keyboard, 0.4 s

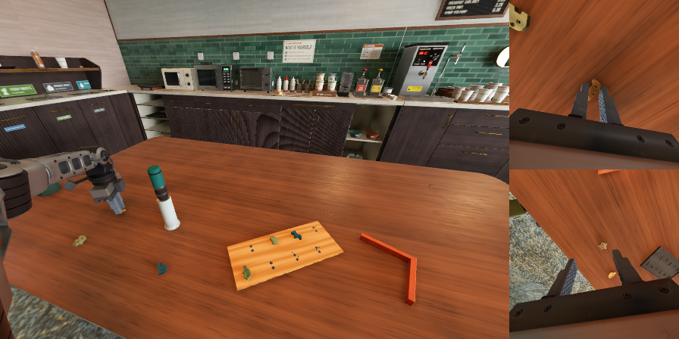R 441 285 64, 0 100 1, 58 -1 81, 60. L -492 449 485, 0 100 0, -28 0 96, 18. Base. Head 26 30. Camera 463, 0 51 86, 100 0 0

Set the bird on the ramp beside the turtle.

R> d17 f52 s6 e6 L> d26 r37 s42 k2 q8 x18
